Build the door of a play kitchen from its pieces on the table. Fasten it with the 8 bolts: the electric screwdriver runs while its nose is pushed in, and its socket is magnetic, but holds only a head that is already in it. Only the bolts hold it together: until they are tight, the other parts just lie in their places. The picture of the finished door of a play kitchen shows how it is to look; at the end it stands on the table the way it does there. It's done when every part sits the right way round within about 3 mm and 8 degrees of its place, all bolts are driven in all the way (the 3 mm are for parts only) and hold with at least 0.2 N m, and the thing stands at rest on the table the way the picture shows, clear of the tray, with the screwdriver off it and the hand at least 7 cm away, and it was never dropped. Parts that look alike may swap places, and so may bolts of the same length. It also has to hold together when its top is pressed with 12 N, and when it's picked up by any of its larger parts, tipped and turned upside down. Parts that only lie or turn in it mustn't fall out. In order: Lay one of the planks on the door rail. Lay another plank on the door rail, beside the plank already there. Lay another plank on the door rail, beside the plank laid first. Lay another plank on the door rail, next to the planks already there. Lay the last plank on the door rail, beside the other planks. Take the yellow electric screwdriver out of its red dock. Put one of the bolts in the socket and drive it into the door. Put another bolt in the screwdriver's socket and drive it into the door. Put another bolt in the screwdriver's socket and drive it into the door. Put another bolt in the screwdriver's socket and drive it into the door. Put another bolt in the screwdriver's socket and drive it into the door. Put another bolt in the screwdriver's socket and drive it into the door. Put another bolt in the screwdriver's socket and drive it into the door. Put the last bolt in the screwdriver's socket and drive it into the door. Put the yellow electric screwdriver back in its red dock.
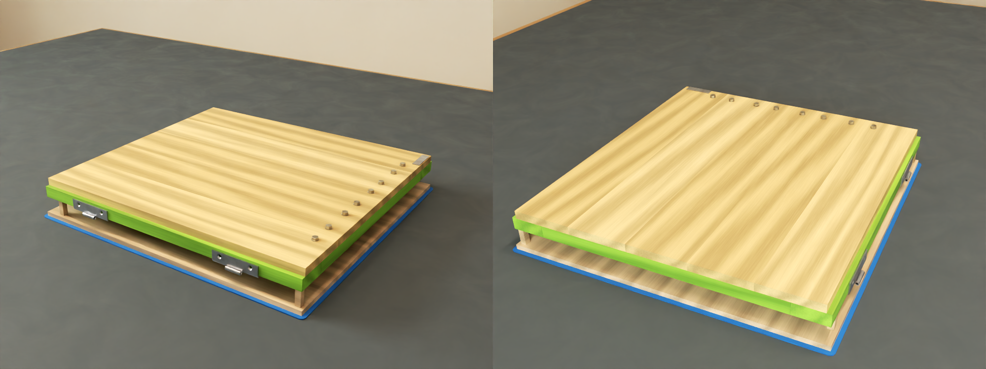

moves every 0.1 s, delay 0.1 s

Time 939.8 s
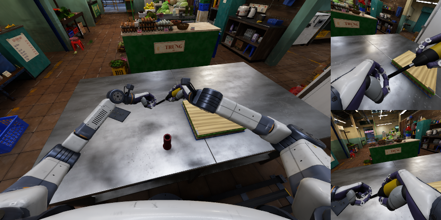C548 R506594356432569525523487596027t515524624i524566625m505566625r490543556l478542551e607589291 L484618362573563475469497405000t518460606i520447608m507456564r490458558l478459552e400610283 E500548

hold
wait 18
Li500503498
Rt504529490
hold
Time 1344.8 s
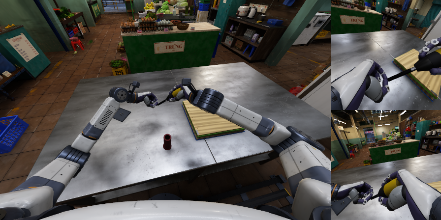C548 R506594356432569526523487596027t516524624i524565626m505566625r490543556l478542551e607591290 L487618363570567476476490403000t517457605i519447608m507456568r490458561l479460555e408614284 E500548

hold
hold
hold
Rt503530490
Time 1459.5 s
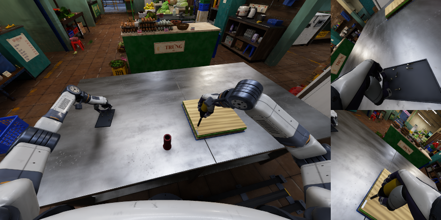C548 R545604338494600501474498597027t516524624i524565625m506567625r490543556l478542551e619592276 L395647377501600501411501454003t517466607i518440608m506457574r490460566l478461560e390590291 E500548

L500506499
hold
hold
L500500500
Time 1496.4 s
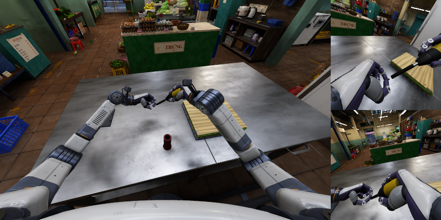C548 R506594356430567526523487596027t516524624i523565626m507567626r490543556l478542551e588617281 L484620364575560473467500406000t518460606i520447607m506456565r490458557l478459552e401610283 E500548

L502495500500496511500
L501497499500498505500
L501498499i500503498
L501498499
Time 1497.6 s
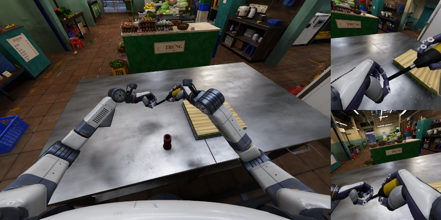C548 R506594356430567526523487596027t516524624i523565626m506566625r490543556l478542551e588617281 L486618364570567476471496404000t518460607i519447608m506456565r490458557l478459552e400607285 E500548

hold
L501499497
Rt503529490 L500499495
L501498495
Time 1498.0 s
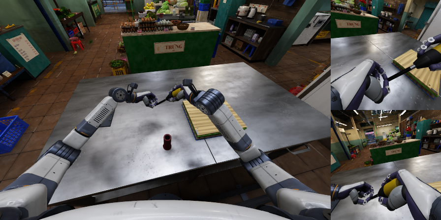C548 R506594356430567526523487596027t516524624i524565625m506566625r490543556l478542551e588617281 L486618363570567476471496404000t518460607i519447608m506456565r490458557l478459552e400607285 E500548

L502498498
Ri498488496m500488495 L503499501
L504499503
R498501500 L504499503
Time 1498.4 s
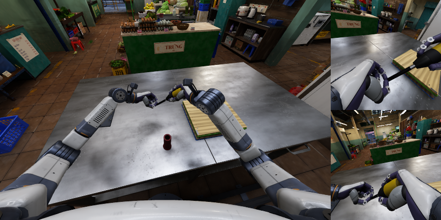C548 R506594356430567526523487596027t516524624i525565625m506566625r490543556l478542551e588617281 L487618364570567476471496404000t517460607i519447608m506456565r490458557l478459552e401607286 E500548

L503498500
L501498497
L500498495
L500497494
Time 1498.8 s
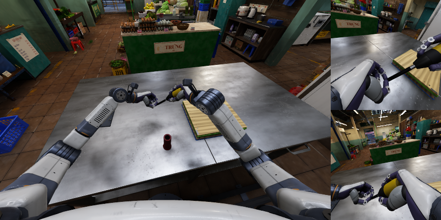C548 R506594356431567526523487596027t515524624i525565625m506566625r490543556l478542551e588617281 L487618363570567476471496404000t517460607i519447608m506456565r490458557l478459552e400607285 E500548

L500497496
hold
hold
hold
L502498498
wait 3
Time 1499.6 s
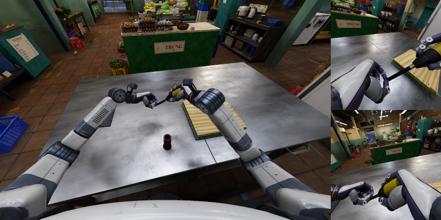C548 R506594356430567525522487597027t516523624i525564625m506566625r490543556l478542551e588617281 L486618362570567476471496404000t517460607i519447608m506456565r490458557l478459552e400607285 E500548

Le514513497
hold
hold
hold
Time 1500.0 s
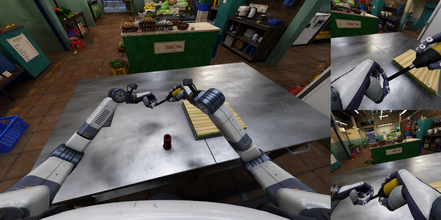C548 R506594356430567525522487597027t516523624i525564625m506566625r490543556l478542551e588617281 L486618362570567476471496404000t517460607i519447608m506456565r490458557l478459552e403611284 E500548

hold
Rt504530490
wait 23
Lt502495497
L503498500t502492495i501508495
Ri497488496 L503498502500501499500t503489494i502510493
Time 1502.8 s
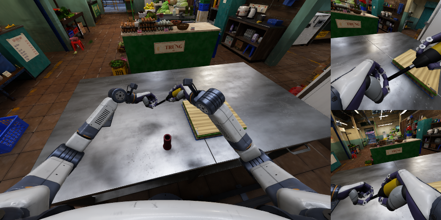C548 R506594356430567525522487597027t516524624i525565625m506566625r490543556l478542551e588617281 L486618362570567476471496404000t517459606i519447608m506456565r490458557l478459552e403611284 E500548

L504497502m500500499l500500499
L504496500r500499499
L504495498501499501500i502511493m500499499
L504494498500499502500m500499499
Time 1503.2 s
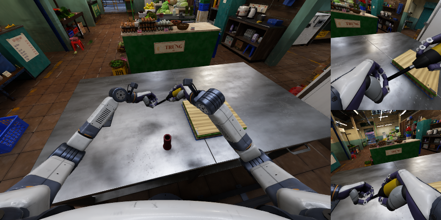C548 R506594356430567526523487596027t516524624i524565625m506566625r490543556l478542551e588617281 L487618363570567475470496405000t517459606i519447608m506456564r490457557l478459551e404611285 E500548

L504495498500499502500
L503496498500499502500
L503496499500500500500i501511492
L503496499501502497500
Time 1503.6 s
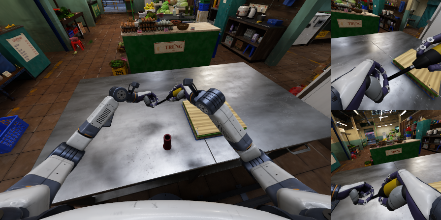C548 R506594356430567526523487596027t516524624i524565625m506566625r490543556l478542551e588617281 L487617363569569476472494404000t518459606i520447608m506455563r490457556l478459551e404610285 E500548

L503496499502502496500
L503497499
hold
hold
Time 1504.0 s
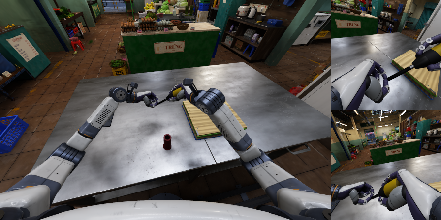C548 R506594356430567526523487596027t516524624i524565625m506566625r490543556l478542551e588617281 L487617363570567476471496404000t518458606i520447608m506455563r490457556l478459551e404611285 E500548

Lt503491495
hold
hold
hold
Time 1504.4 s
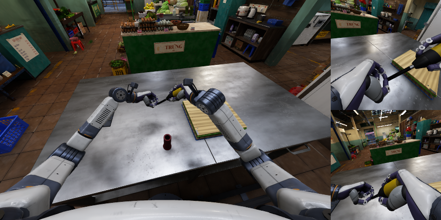C548 R506594356430567526523486596027t516524624i524565625m506566625r490543556l478542551e588617281 L487617363570567476471496404000t518458606i520447608m506455563r490457556l478459551e404611285 E500548

hold
hold
L504496498
L505496498500501500500i502512491
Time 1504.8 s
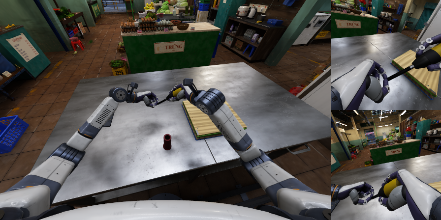C548 R506594356430567526523487596027t516524624i524565625m506566625r490543556l478542551e588617281 L487617363570567476471496404000t518458606i520447608m506455563r490457556l478459551e404611285 E500548

L504497499
Lt504491495
L502498499
Rm499488496
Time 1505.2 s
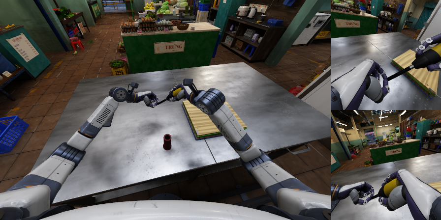C548 R507594356430567526523487596027t515524624i524565625m506566625r490543556l478542551e588617281 L487617363570567475470496405000t517459606i519447608m506455563r490457556l478459551e404611285 E500548

hold
L503497499
hold
hold
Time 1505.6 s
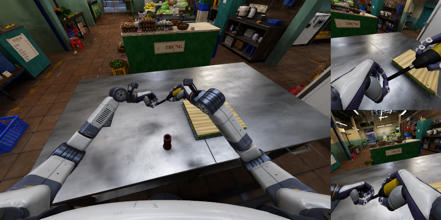C548 R506594356430567526523487596027t515524624i523565625m505566625r490543556l478542551e588617281 L487617363570567475470496405000t517459606i519447608m506455563r490457556l478459551e404611285 E500548

hold
hold
L502497500t504494497i502509493r500500499
L501497501t503495498i501508495
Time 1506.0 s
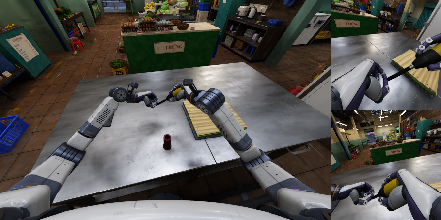C548 R506594356430567526523487596027t515524624i523565625m505566625r490543556l478542551e588617281 L487617363570567475470496405000t517459606i519447608m506455563r490457556l478459551e404611285 E500548

Lt502497499i501506496
Rt504530489 L501498500i501505496
L500498500t502498499i501504497m500501501r500500501
L499499500m500501502r500501502l501500501
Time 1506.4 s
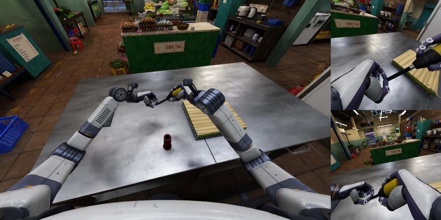C548 R506594356430567526523486596027t516524624i523565625m505566625r490543556l478542551e588617281 L487618363570567475470496405000t517459606i519447608m506455563r490457556l478459551e404610285 E500548

L498501500t502499499i501503497m500501503l501501502
L497502501i501503498m500500503r500501503l501501502
L496503502t501499500m500500503l500501502
L495505502r500500502l500500502
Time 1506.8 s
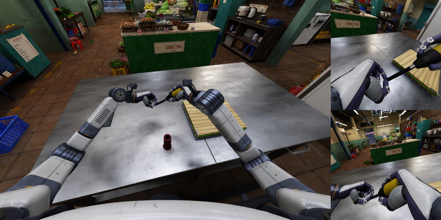C548 R506594356430567526523487596027t516524624i524565625m505566625r490543556l478542551e588617281 L486619364570567475470496405000t518460606i519447608m506456567r490458559l479460553e404611285 E500548

Rt503529490 L494506502m500500502r500500502l500500502
L493507502i500502499
L495505501m500500502r500501501
Lr500501501l500500501
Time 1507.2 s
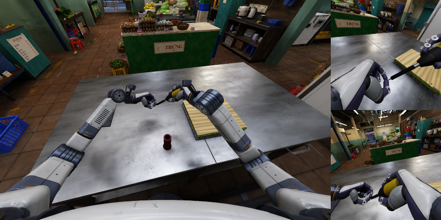C548 R506595356430567526523487596027t516524624i523565625m505566625r490543556l478542551e588617281 L483621365570567475470496405000t518460607i519448608m506456569r490459561l479460555e403611284 E500548

Rt502529489 L500500500
hold
Rt502529490 L500500500
hold
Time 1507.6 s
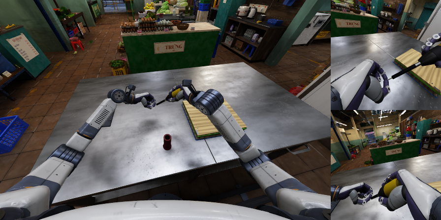C548 R506594356430567526523487596027t516524624i523565625m505566625r490543556l478542551e588617281 L483621365570567475470496405000t518460607i519448607m506456569r490459562l478460556e403611284 E500548

Rm501488495 Lt500498499
hold
hold
hold
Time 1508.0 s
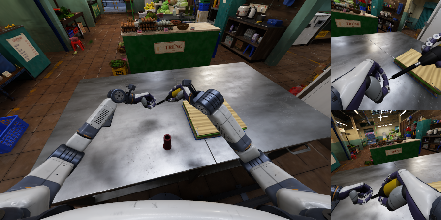C548 R506594356430567526523487596027t515524624i524565625m506567625r490543556l478542551e588617281 L483621365570567475470496405000t518459607i519448607m506456569r490459562l478460556e403611284 E500548

hold
hold
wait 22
Ri499488496
hold
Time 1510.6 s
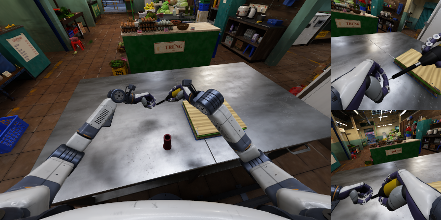C548 R506594356430567526523487596027t515524624i524565625m506567625r490543556l478542551e588617281 L483621365570567475470496405000t518459606i519448607m506456569r490459562l478460556e403611284 E500548

hold
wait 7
Rm499487495
hold
hold
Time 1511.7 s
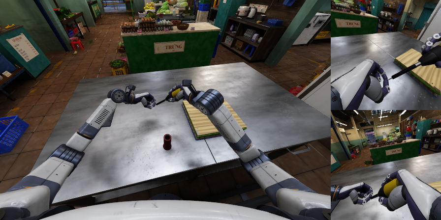C548 R506594356430567526523487596027t515524624i525565625m506567625r490543556l478542551e588617281 L483621365570567475470496405000t518459606i519448607m506456569r490459562l478460556e403611284 E500548

hold
hold
Ri497488497
hold
hold
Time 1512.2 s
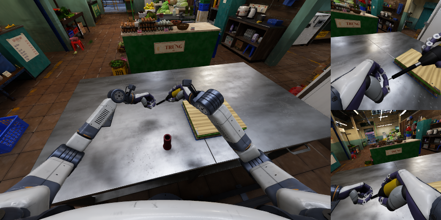C548 R506594356430567526523487596027t515524624i524565625m505567625r490543556l478542551e588617281 L483621365570567475470496405000t518459606i519448607m506456569r490459562l478460556e403611284 E500548

Ri498488496
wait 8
R504497499 L494501501t500499499i500501500m500500501
R510493497500499499500 L480504505501501501500t500502500i500497500m500500502r500500502l500500501
R516492495499498496500 L465507507503504503500t500506500i499493500m500500502l501501503
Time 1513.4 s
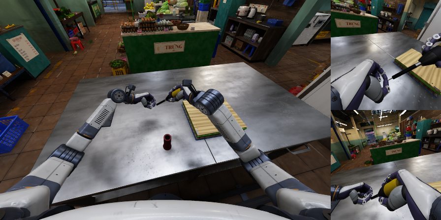C548 R506594356430567526523487596027t515524624i523565625m505566625r490543556l478542551e588617281 L483621365570567475470496405000t518459606i519448608m506456570r490459562l478460556e403611284 E500548

R518496494498496492500 L456508506505509507500t500507501i499492500m500500502r500500502
R519500495497494489500 L452508505506512510500t500505500m500500502r500500502l500501502
R519502496497493488500t502529490 L451510505507513512500m500500502r500500502l500500501
R519501496497493488500 L451511504507513512500m500500502
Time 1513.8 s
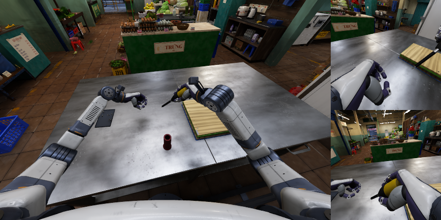C548 R515593354437576519515487598027t515524624i523565625m505566625r490543556l478542551e597610282 L463626367559576472458499409003t518466607i518440608m506456573r490460565l479461559e396605284 E500548

R518502495497493488500e519481504 L452511504507514512500
R518502495497493488500 L452509504508514512500
R519501495497494488500 L453508504508514511500
R519500496498494487500 L451507503509513511500
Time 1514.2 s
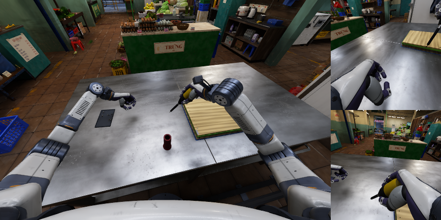C548 R523595351450586510503490599027t515524624i523565625m505567625r490543556l478542551e604603283 L442630369539587471441500419004t518466606i518439608m506456574r490459566l479461559e392599286 E500548

R520499496498493487500 L450505503510513510500
R519499496499493488500 L450504502510514509500
R519499495499493488500 L451501501511514509500
R519499495499493487500 L451500501512514509500
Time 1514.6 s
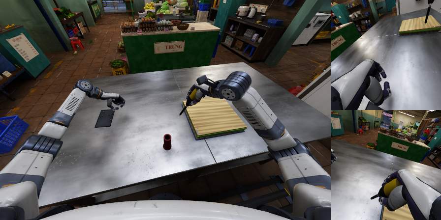C548 R532596349465594504492492599027t515524624i523565625m505567625r490543556l478542551e609597284 L420633371522595478426501433004t518466606i518439608m506456574r490459566l479461559e389594286 E500548

R518498495499493487500 L450500501512513508500
R518498495500494488500 L451502502511513507500
R518500495500494488500 L453504503511513507500
R517504496500494489500 L459508503510512507500
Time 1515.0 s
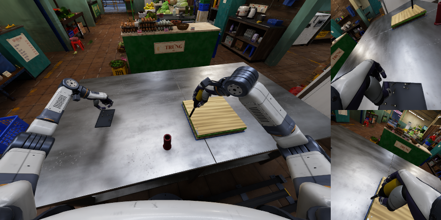C548 R540596347483598501482495598027t515524624i523565625m505567625r490543556l478542551e614591284 L399634372508599492414503448004t518466606i518439608m506456574r490459566l479461559e386589287 E500548

R513510497500495491500 L470516502507509506500
R509514497500497494500 L482522501504505504500
R504515498 L492523501
R502512500 L497519500
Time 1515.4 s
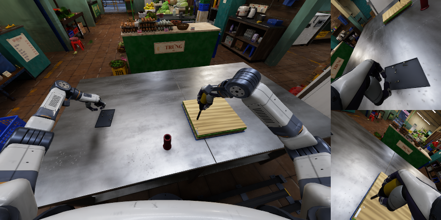C548 R546601346494600501475498597027t515524624i523565625m505567625r490543556l478542551e616591280 L387641373501600500409501458004t518466606i518439608m506456574r490459566l479461559e388588290 E500548

R500506500 L500510500
R500500500500500500500t502529490
hold
hold
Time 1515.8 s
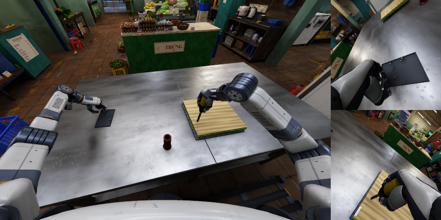C548 R546603346494600500475498597027t515524624i523565625m505567625r490543556l478542551e616592280 L387644373501600500409501458004t518466606i518439608m506456574r490459566l479461559e389589290 E500548

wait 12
Rt501529490
hold
hold
Rt502529490
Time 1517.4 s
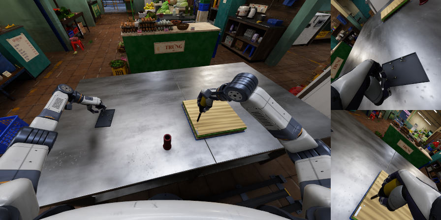C548 R546603346494600500475498597027t515524624i523565625m505567625r490543556l478542551e616592280 L387644373501600500409501458004t518466606i518439608m506456574r490459566l479461559e389589290 E500548

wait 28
Ri498487496
hold
hold
hold
hold
hold
hold
hold
hold
hold
hold
hold
hold
hold
hold
hold
hold
hold
hold
hold
hold
hold
hold
Rm501487495
hold
hold
hold
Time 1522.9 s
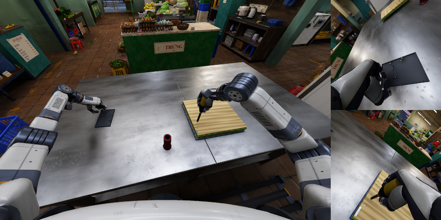C548 R546603346494600500475498597027t515524624i523565625m506567625r490543556l478542551e616592280 L387644373501600500409501458004t518466606i518439608m506456574r490459566l479461559e389589290 E500548

hold
Rt503529490
R499500499
R498500497
R498500496
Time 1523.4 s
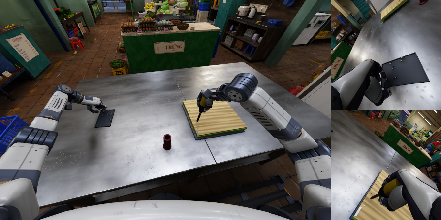C548 R545603346494600500475498597027t515524624i524565625m506567625r490543556l478542551e616592280 L387644373501600500409501458004t518466606i518439608m506456574r490459566l479461559e389589290 E500548

R498500496
R498500496
R498501497
R498502498
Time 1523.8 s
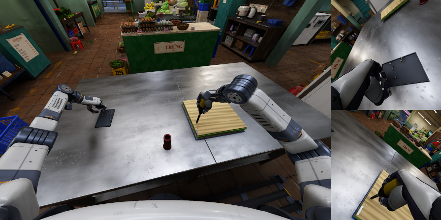C548 R545604344494600501475498597027t515524624i524565625m506567625r490543556l478542551e616592279 L387644373501600500409501458004t518466606i518439608m506456574r490459566l479461559e389589290 E500548

R499502499
R499502499
R500502499
R500502500
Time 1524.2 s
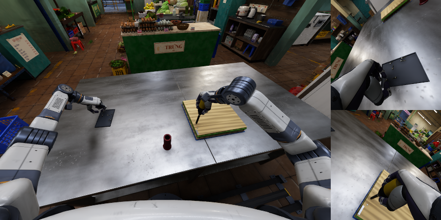C548 R544605344494600500475498597027t515524624i524565625m506567625r490543556l478542551e616593279 L387644373501600500409501458004t518466606i518439608m506456574r490459566l479461559e389589290 E500548

R500502500
R500503500
R500499500
hold
